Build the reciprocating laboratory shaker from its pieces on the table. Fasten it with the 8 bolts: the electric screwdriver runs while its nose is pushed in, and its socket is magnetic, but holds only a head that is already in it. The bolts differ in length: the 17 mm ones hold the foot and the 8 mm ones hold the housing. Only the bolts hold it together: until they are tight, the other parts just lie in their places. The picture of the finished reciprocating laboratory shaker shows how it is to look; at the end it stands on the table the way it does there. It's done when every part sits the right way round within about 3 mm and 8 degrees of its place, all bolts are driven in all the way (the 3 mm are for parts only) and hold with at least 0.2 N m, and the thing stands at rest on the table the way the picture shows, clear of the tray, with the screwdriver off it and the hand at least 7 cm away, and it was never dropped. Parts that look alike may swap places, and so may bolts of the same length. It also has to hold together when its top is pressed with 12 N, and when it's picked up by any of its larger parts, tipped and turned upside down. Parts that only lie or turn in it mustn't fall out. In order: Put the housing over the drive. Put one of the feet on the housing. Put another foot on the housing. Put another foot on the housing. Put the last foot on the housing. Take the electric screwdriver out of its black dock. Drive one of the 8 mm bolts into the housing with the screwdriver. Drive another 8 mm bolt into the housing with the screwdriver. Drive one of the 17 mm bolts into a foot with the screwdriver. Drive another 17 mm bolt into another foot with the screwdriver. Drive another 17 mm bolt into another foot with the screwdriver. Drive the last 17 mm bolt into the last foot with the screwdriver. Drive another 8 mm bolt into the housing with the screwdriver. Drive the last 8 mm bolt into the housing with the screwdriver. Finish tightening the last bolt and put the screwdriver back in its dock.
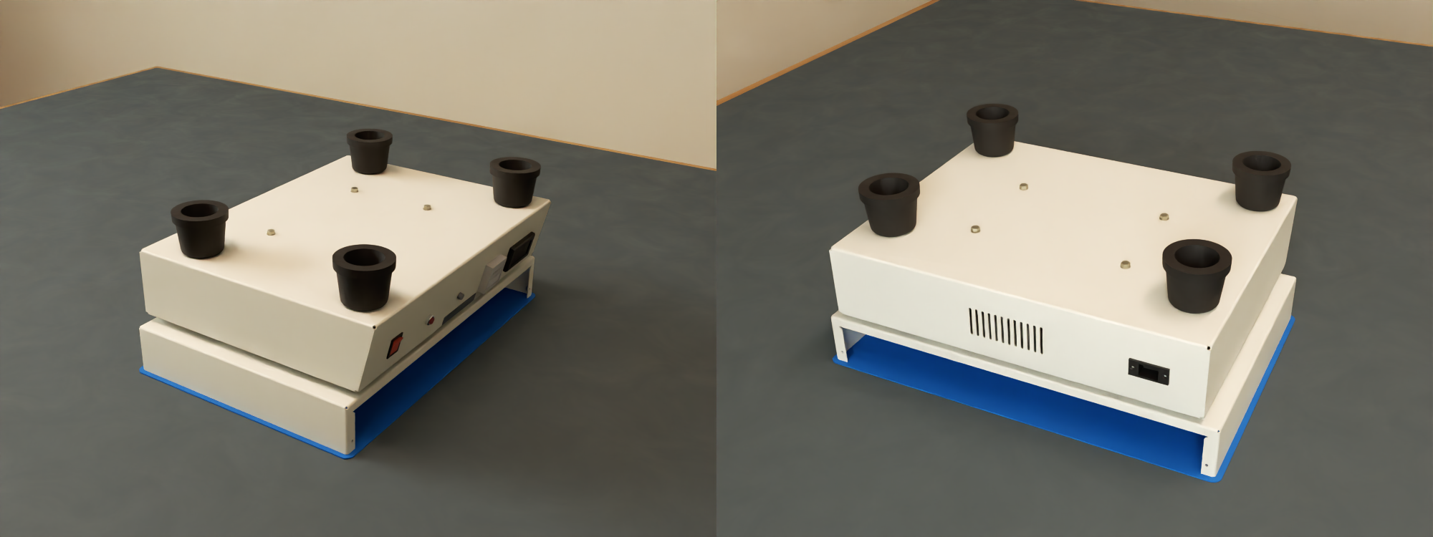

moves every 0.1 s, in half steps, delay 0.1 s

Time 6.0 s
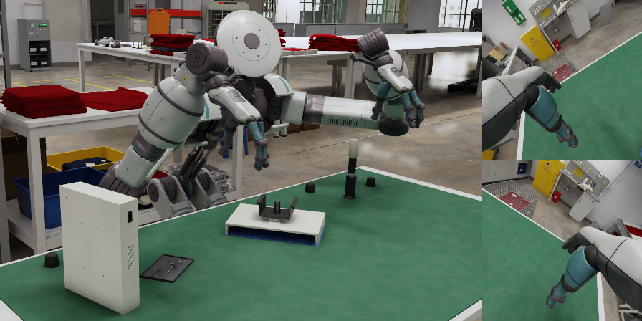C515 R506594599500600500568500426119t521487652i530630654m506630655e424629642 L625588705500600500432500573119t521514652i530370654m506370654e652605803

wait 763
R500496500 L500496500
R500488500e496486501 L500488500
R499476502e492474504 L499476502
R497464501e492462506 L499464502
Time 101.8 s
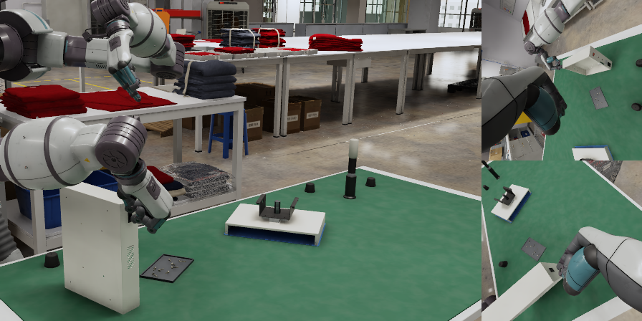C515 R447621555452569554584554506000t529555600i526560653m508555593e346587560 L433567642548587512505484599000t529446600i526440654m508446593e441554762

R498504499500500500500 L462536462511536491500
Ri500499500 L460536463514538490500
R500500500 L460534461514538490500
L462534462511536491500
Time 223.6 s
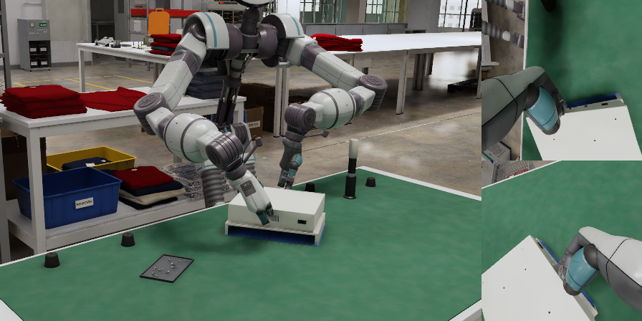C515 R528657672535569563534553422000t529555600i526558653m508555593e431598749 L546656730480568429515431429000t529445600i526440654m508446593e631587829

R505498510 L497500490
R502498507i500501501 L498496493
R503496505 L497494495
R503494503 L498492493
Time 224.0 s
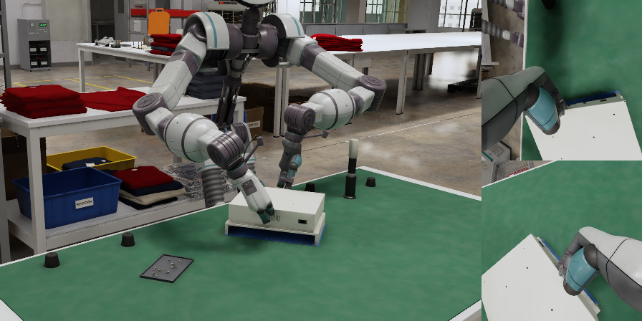C515 R528656673535569563533554423000t529555600i526562654m508555593e430598750 L545655729480568430515431429000t529445600i526438654m508446593e631586828

R504492499 L496492492
R504494495i501495499 L496494492i500503499
R506496496 L494496492i501505499
R506498496i501493498
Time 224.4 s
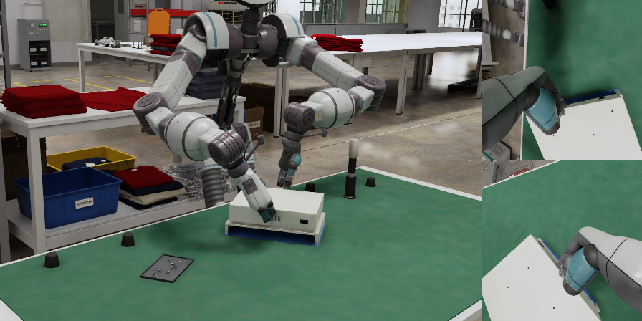C515 R529655672535569563533554423000t529555600i526562654m508555593e431598749 L545655728480568430515431429000t529445600i525436655m508446593e630586827

R505500497i500497499 L496498494i501507498
R503504497i500497499 L496500494i501507498
R503506499i500497499 L496502494i501507497
R502508501 L497504497i501508497
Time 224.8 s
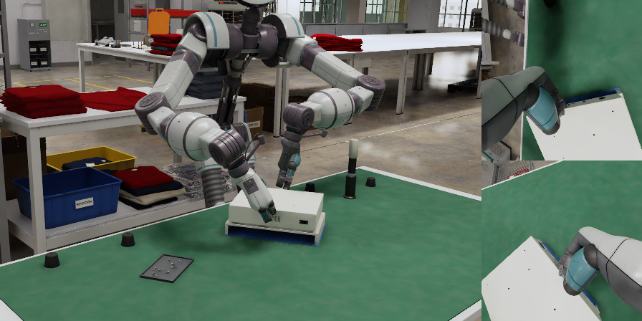C515 R529655671535569563533554423000t529554600i526560654m508555593e432598749 L544655727480568430515431429000t529445600i526439654m508446593e629586827

R503508503i500497499 L499504497
R503508503 L501502498i500504499
R502508501 L502500501
R500508500 L502500501i501504499
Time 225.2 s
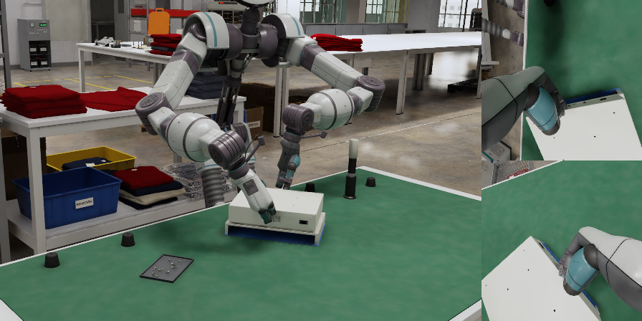C515 R529656670535569563534554423000t529554600i526559653m508555593e433598748 L544656728480568429515431429000t529446600i526441654m508446593e629587827

R501506498 L501500503
R499502496 L504500508
R497500490 L504500512i500504499
R496500488i500499500 L506500513i500501500
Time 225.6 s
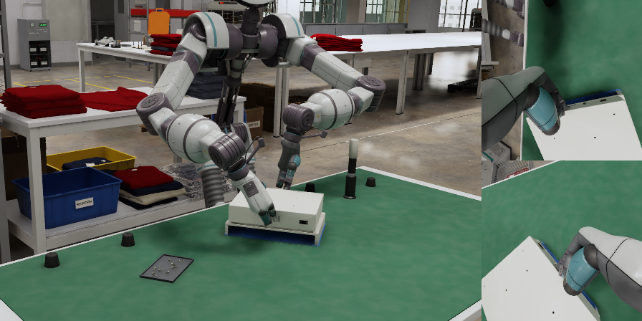C515 R529656669535569563534554423000t529554600i526559653m508555593e434598748 L545656729480568429515431429000t529446600i526443653m508446593e630587828

R496500488i500501500 L505500510i499499500
Li500498501
R499500496
hold
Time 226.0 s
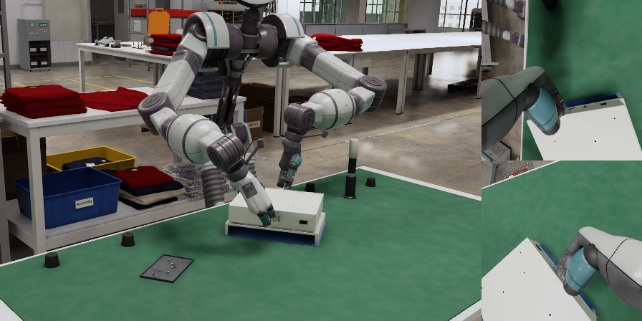C515 R529657668535569563534554423000t529554600i526559653m508555593e435597748 L545656730480568429515431429000t529445600i526440654m508446593e631587829

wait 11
L499500502
hold
hold
hold
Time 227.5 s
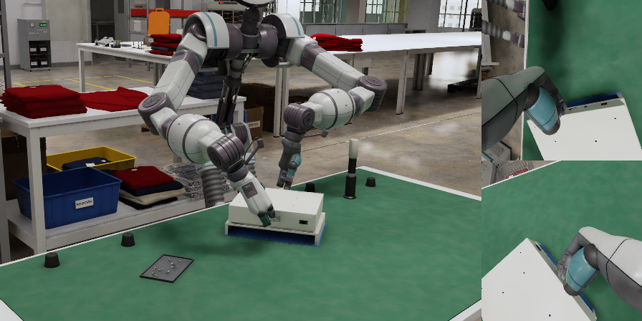C515 R529657668535569563534554423000t529554600i526559653m508555593e435597748 L545656730480568429515431429000t529445600i526440654m508446593e631587829

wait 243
L501500498
L499500496500498500500
L498500493500496500500
L497500490500494500500
L499498491
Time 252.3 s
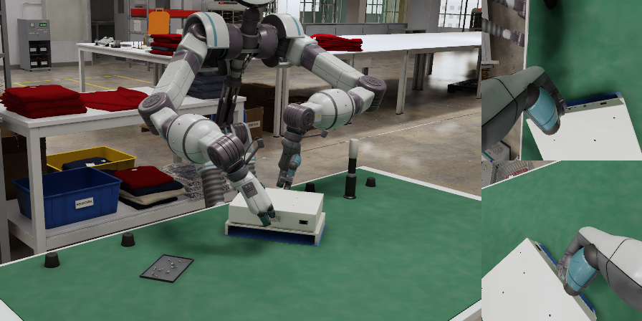C515 R529657668535569563534554423000t529554600i526559653m508555593e435597748 L545656729482568429517431430000t529445600i526440654m508446593e630587828

L500498494500496500500
hold
L501502498
hold
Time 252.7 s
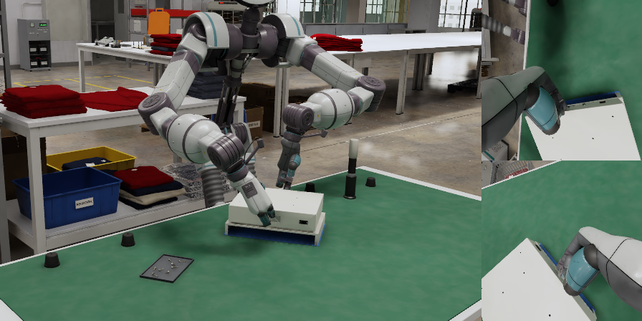C515 R529657668535569563534554423000t529554600i526559653m508555593e435597748 L545655728483568429518431430000t529445600i526440654m508446593e630587828

hold
L498500499
hold
hold
hold
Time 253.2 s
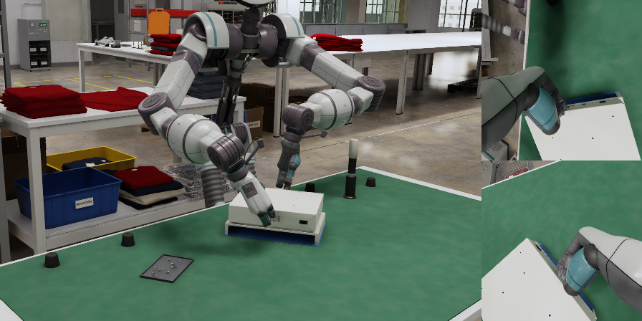C515 R529657668535569563534554423000t529554600i526559653m508555593e435597748 L545656728483568429518431430000t529445600i526440654m508446593e630587828

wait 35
L499500497
hold
hold
hold
hold
L502500501
hold
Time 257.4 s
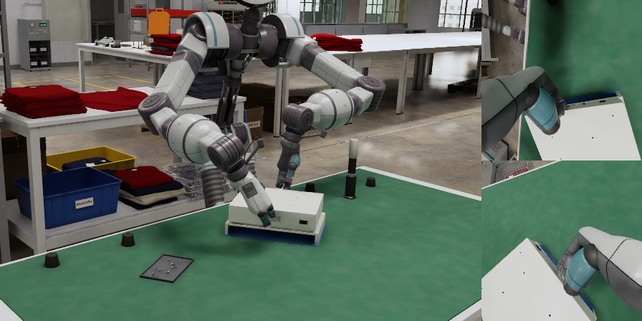C515 R529657668535569563534554423000t529554600i526559653m508555593e435597748 L545656728483568429518431430000t529445600i526440654m508446593e629587827

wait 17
L498500499
L499500497
Le499492496
hold
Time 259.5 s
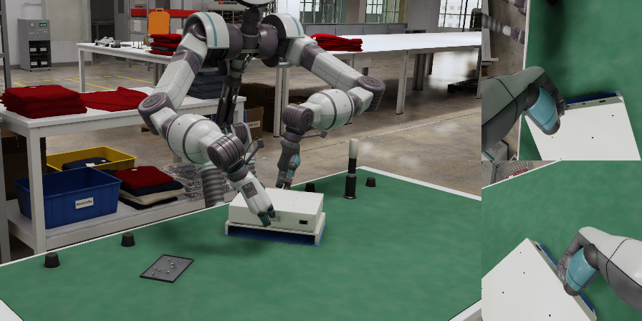C515 R529657668535569563534554423000t529554600i526559653m508555593e435597748 L545656727483568429518431430000t529445600i526440654m508446593e629587827

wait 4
Li499501500
hold
hold
Li500502499
hold
hold
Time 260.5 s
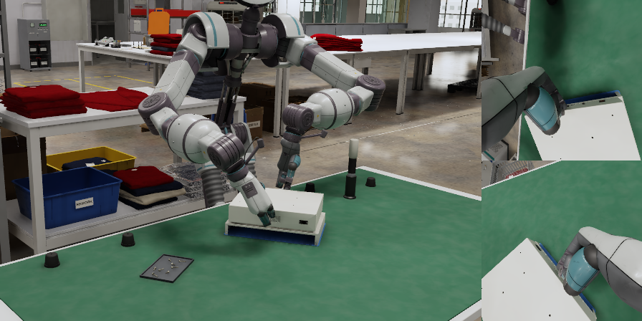C515 R529657668535569563534554423000t529554600i526559653m508555593e435597748 L545656727483568429518431430000t529446600i526441653m508446593e629586827

Li499500500
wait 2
Li500501499
hold
Li500502499
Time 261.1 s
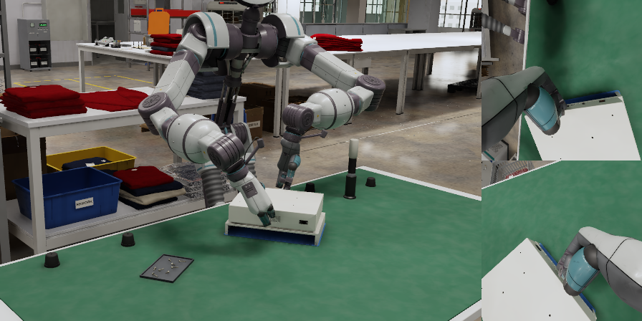C515 R529657668535569563534554423000t529554600i526559653m508555593e435597748 L545656727483568429518431430000t529446600i526440653m508446593e629586827

Li499500500
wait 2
Li500501500
Li500502499
L501500498
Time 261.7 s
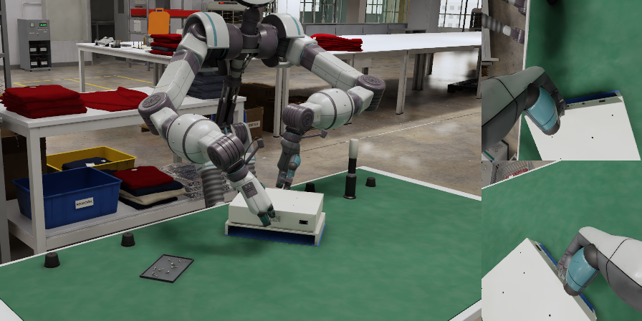C515 R529657668535569563534554423000t529554600i526559653m508555593e435597748 L545656727483568429518431430000t529445600i526440654m508446593e629586827

Li500503499
Li499500500
Li500501500
Li500502499
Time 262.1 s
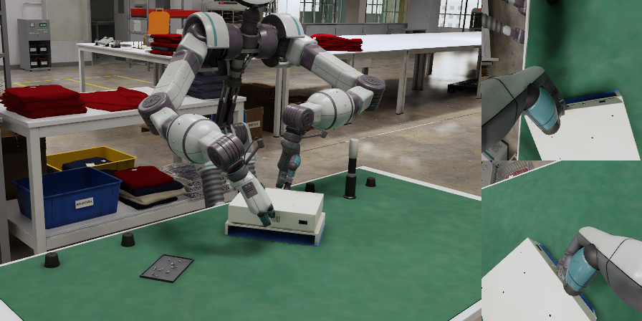C515 R529657668535569563534554423000t529554600i526559653m508555593e435597748 L545656727483568429518431430000t529445600i526441653m508446593e629586827

hold
hold
Li499500500
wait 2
Li500501500
Li500502499
Li500503499
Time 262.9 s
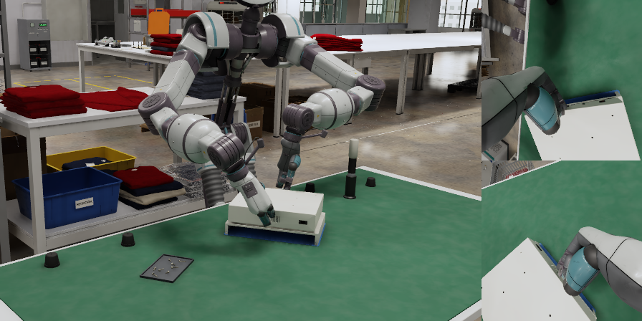C515 R529657668535569563534554423000t529554600i526559653m508555593e435597748 L545656727483568429518431430000t529445600i526440654m508446593e629586827

Li500502499
hold
hold
hold
Li500501500
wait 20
Li500501500
hold
hold
hold
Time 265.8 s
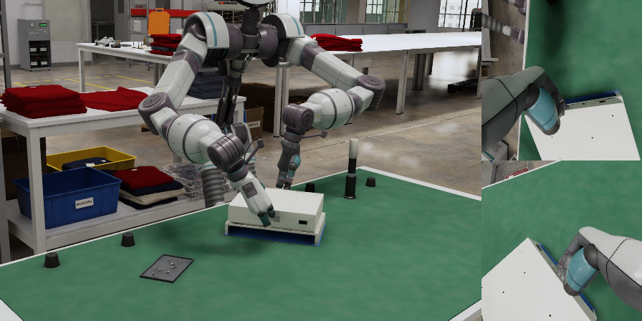C515 R529657668535569563534554423000t529554600i526559653m508555593e435597748 L545656727483568429518431430000t529445600i526441653m508446593e629586827

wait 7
Li500502499
hold
Li500503499
hold
Li500503499
Li500501500
hold
hold
Li500501500
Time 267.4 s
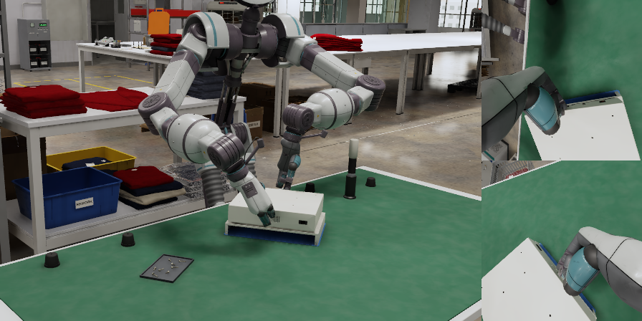C515 R529657668535569563534554423000t529554600i526559653m508555593e435597748 L545656727483568429518431430000t529445600i526440654m508446593e629586827

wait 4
Li500502499
hold
Li500503499
hold
Li500503499
Li500500499
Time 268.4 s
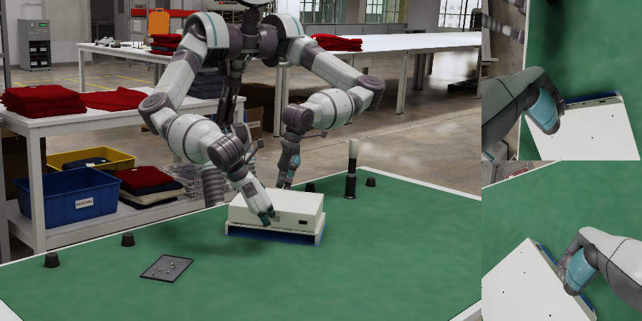C515 R529656668535569563534554423000t529554600i526559653m508555593e435597748 L545656727483568429518431430000t529445600i526441653m508446593e629586827

hold
Li500502499
Li500500501
Li499499501
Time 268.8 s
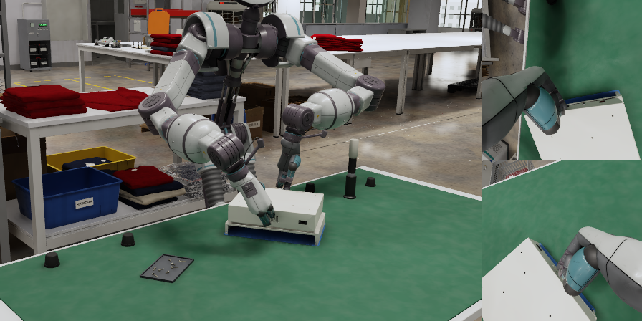C515 R529657668535569563534554423000t529554600i526559653m508555593e435597748 L545656727483568429518431430000t529445600i526442653m508446593e629586827

Li500501500
Li500503499
Li500501499
hold
hold
Li500500499
Li500499500
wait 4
Li499498500
hold
hold
hold
Li499498501
hold
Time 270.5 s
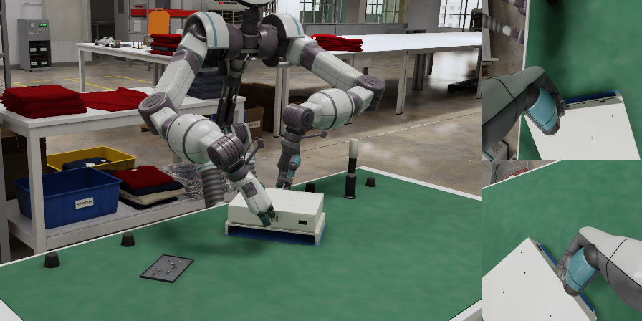C515 R529657668535569563534554423000t529554600i526559653m508555593e435597748 L545656727483568429518431430000t529446600i526440654m508446593e629586827

Li500499500
Li500501500
hold
Li500501500
hold
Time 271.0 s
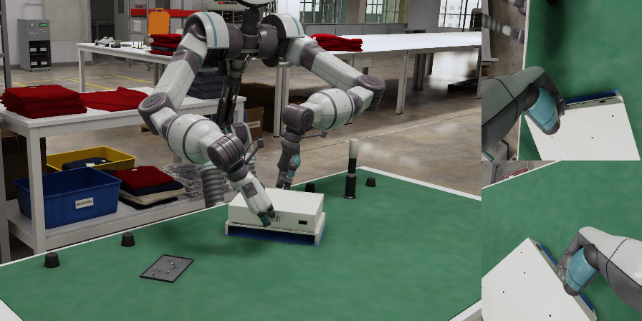C515 R529657668535569563534554423000t529554600i526559653m508555593e435597748 L545656727483568429518431430000t529445600i526439654m508446593e629586827

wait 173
R504500499
R518500496 L501500504
R537500489500498500500 L502500507
R556500483 L502500511
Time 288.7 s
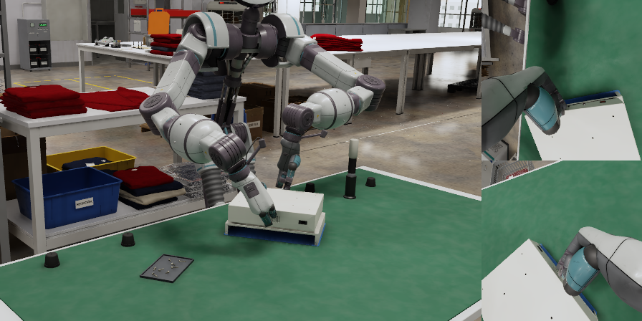C515 R532656667535569564534554423000t529554600i526559653m508555593e439597747 L545655728483568429518431430000t529445600i526439654m508446593e630586827

R568500481500498500500 L504502512
R573500478500498500500 L504502512
R570500479e580480481 L502500507
R565500482497498501500
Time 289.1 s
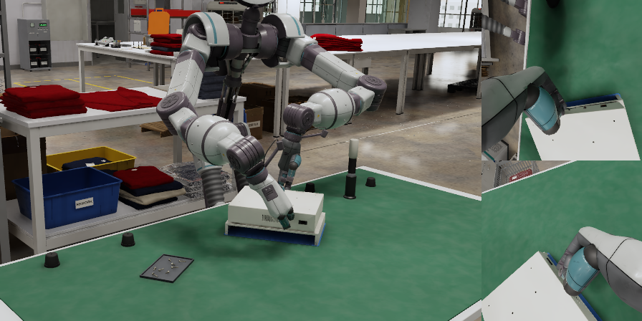C515 R546657663534568565536554424000t529554600i526559653m508555593e456595743 L546656730483568429518431430000t529445600i526439654m508446593e631586829

R553500488497498501500
R534502499
R517500506
R504500506 L499500502
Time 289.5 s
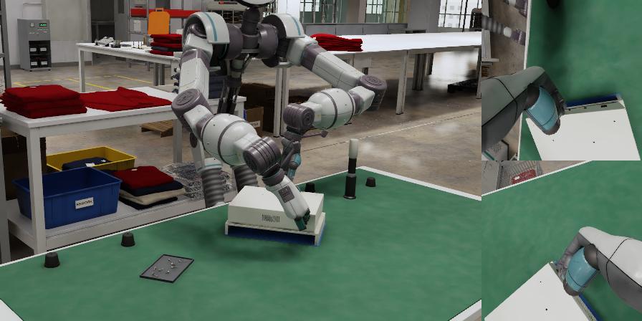C515 R554657662533569565536554424000t529554600i526559653m508555593e464593742 L545656730483568429518431430000t529445600i526439654m508446593e631586829

R501500504
hold
hold
hold
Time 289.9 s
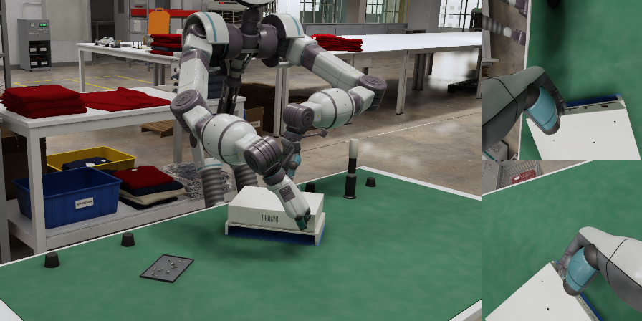C515 R554657662533569564536554424000t529554600i526559653m508555593e463593742 L545656730483568429518431430000t529445600i526439654m508446593e631586829

hold
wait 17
R499500502
hold
R501500503
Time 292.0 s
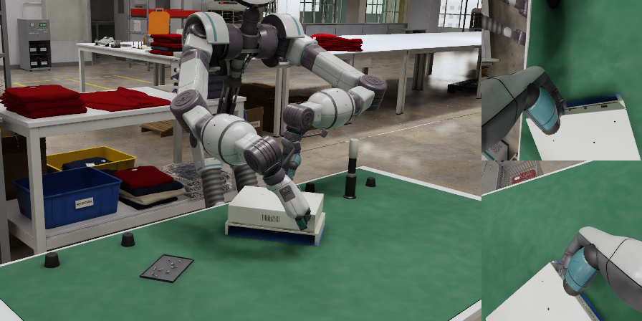C515 R554657663533569564536554424000t529554600i526559653m508555593e463594742 L545656730483568429518431430000t529445600i526439654m508446593e631586829

hold
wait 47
R499500502
hold
R499500502
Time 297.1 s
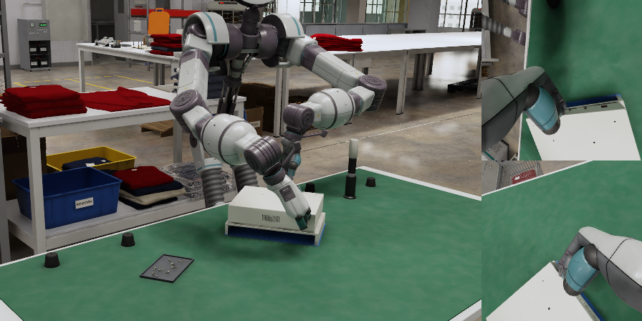C515 R554657663533569564536554424000t529554600i526559653m508555593e462594742 L545656730483568429518431430000t529445600i526439654m508446593e631586829

hold
R502500501
hold
hold
hold
Ri500502501
hold
Ri500501500
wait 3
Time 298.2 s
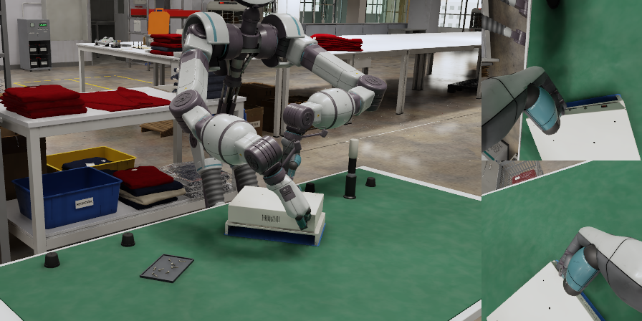C515 R555657663533569564536554424000t529554600i526560654m508555593e463594742 L545656730483568429518431430000t529445600i526439654m508446593e631586829

hold
Ri499502501
hold
Ri500501500
Ri500499500
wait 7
R499500502
hold
hold
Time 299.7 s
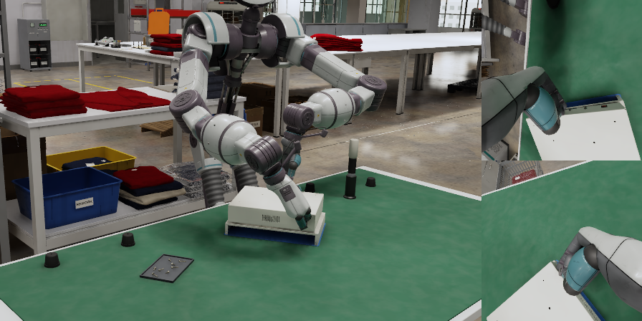C515 R554657663533569564536554424000t529555600i526560654m508555593e462594743 L545656730483568429518431430000t529445600i526439654m508446593e631586829

hold
hold
Ri500499500
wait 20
R501500503
hold
hold
R502500501
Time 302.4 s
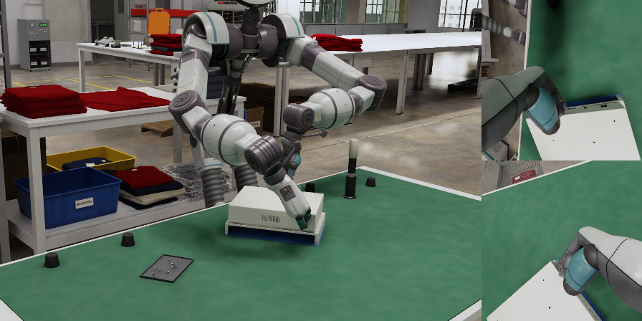C515 R555657664533569564536554424000t529554600i526560654m508555593e462594743 L545656730483568429518431430000t529445600i526439654m508446593e631586829

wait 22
Ri500499499
hold
hold
Ri500501500
hold
hold
hold
Ri500502500
hold
hold
Ri499502500
Ri499503500
hold
Ri499504501
hold
Ri499504501
Ri499504501
hold
hold
Ri500501500
Ri500499500
hold
Ri500499500
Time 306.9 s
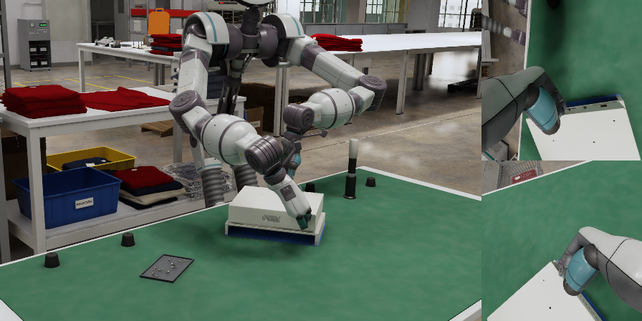C515 R555657664533569564536554424000t529554600i526561654m508555593e462594743 L545656730483568429518431430000t529445600i526439654m508446593e631586829

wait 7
Ri500499500
hold
hold
Ri500499500
Ri500498499
hold
hold
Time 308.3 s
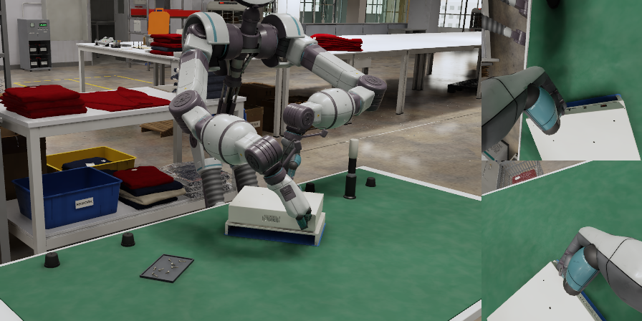C515 R555657664533569564536554424000t529554600i526559653m508555593e462594743 L545656730483568429518431430000t529445600i526439654m508446593e631586829

Ri500500501
hold
Ri500499500
Ri500502501
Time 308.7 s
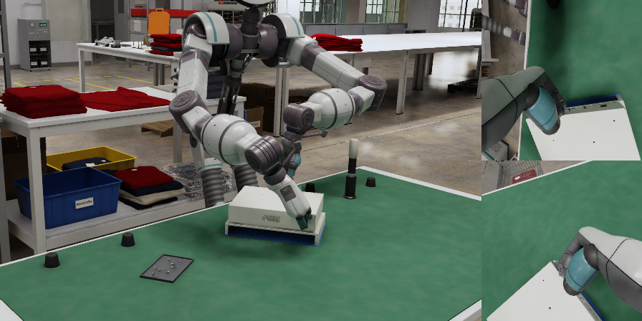C515 R555657664533569564536554424000t529555600i526560653m508555593e462594743 L545656730483568429518431430000t529445600i526439654m508446593e631586829

Ri500502501
Ri500499500
R497500495 L501500503
R496500492 L503498505
R498492489 L503486510
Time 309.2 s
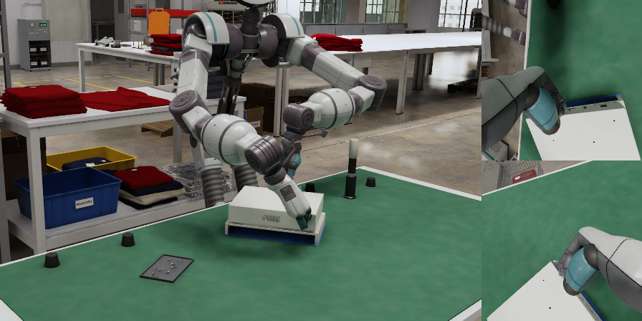C515 R555657663533569564536554424000t529555600i526560654m508555593e463594742 L546656731483568429518431430000t529445600i526439654m508446593e632586829

R497480484 L504472512
R498456482 L504452514
R497438484 L503436516
R496426488 L503426516
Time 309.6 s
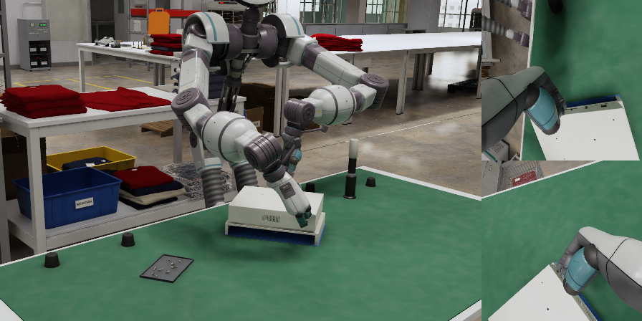C515 R554651660533569564536554424000t529555600i526560654m508555593e464590741 L546649733483568429518431430000t529445600i526439654m508446593e635583830

R497424490 L503430516
R497440495 L502446511
R501458498 L502464507
R501480498 L501484504
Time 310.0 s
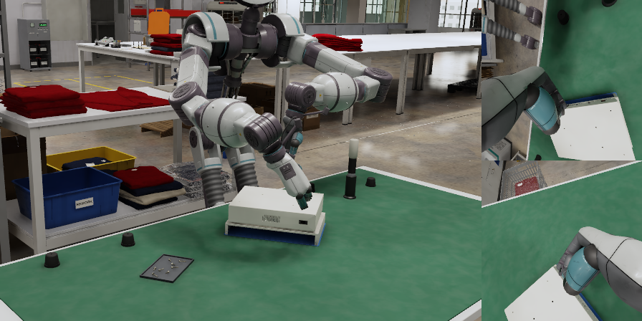C515 R554636659533569564536554424000t529555600i526560654m508555593e462585739 L547635736483568429518431430000t529445600i526439654m508446593e637577831

hold
R500500500
hold
hold
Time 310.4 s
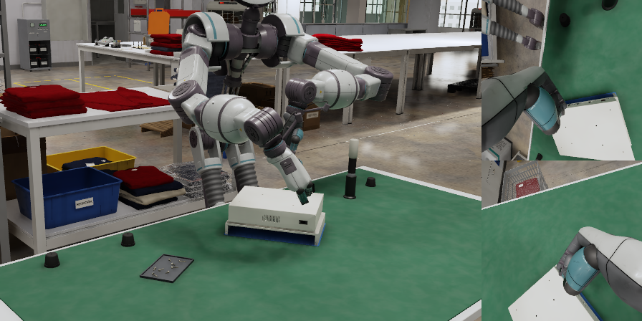C515 R554635659533569564536554424000t529555600i526560654m508555593e462585739 L547634736483568429518431430000t529445600i526439654m508446593e637577831

hold
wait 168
B499499502
B495495506
B489489513
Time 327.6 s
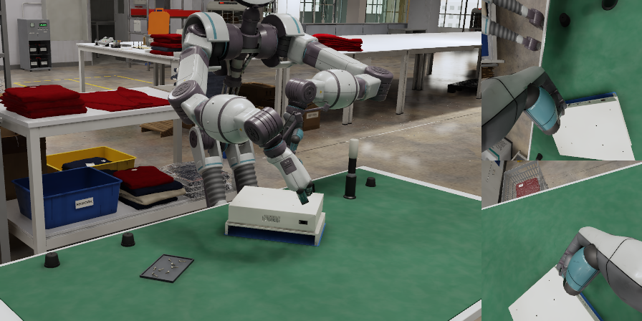C515 R554636659533569564536554424000t529555600i526560654m508555593e462585739 L547634737483568429518431430000t529445600i526439654m508446593e637577832

B483483520
B478477526
R496496501 B474473532
B471469537
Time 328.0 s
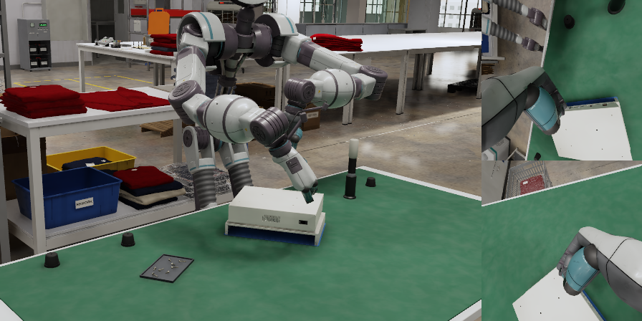C515 R558635664529569566541554426000t529555600i526560654m508555593e461585739 L546634742487568428522431431000t529445600i526439654m508446593e629577844

B468465541
B465462543
B463460546
B462459547
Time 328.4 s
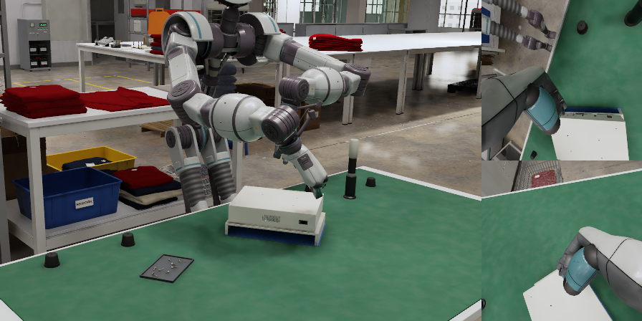C515 R565636678520569570550554432000t529555600i526560654m508555593e460585739 L543634753497568427531431435000t529445600i526439654m508446593e614577863

B462459547
B463460546
B465462544
B467465542
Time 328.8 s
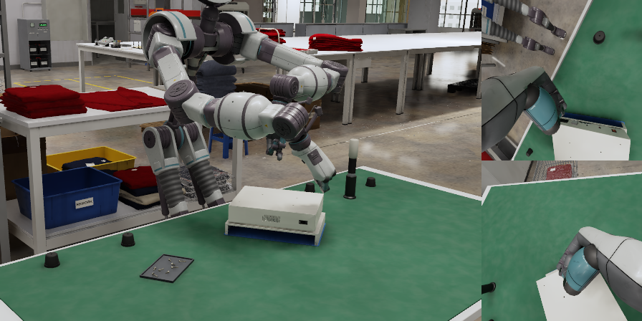C515 R570635692511569572559554440000t529555600i526560654m508555593e458585738 L539634763507568427540431440000t529445600i526439654m508446593e594577882

B470468538
B474472533
B478477527
B483482521
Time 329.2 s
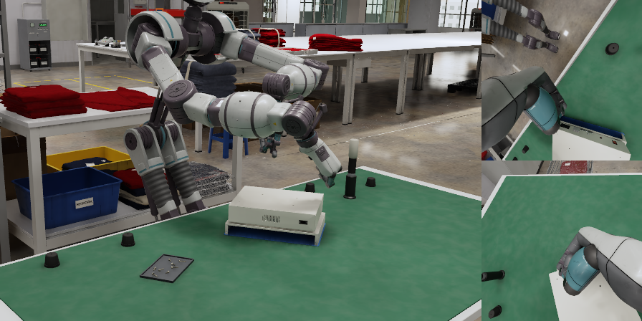C515 R573635701504569572564554445000t529555600i526560654m508555593e457585738 L535634770513568428545431443000t529445600i526439654m508446593e579577894

B488487515
B493493509
hold
hold
